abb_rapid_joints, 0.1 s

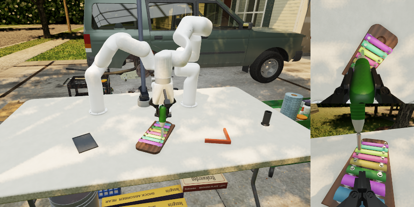R joints 82 37 -2 119 -75 74 155, 342 67 805, 90 -27 -33, -29 -96 0, 0. L joints 14 11 23 113 -6 56 40, 477 37 936, 1 1 -100, 0 -100 -1, 35. Camera 1308 -144 1360, -90 16 -41, 17 99 0
T_ROB_R: MoveAbsJ [82.1,36.8,-1.8,118.6,-74.7,74.1,154.7], vmax, fine, tool0;
T_ROB_R: g_MoveTo 0.0;
T_ROB_L: MoveAbsJ [13.9,11.0,22.7,113.2,-5.9,56.3,39.6], vmax, fine, tool0;
T_ROB_L: g_MoveTo 35.2;

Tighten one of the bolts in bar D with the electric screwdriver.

T_ROB_R: MoveAbsJ [81.9,37.1,-1.8,118.7,-74.8,73.5,154.7], vmax, fine, tool0;
T_ROB_L: MoveAbsJ [14.0,11.3,22.6,113.8,-6.1,55.8,39.6], vmax, fine, tool0;
T_ROB_L: g_MoveTo 0.0;
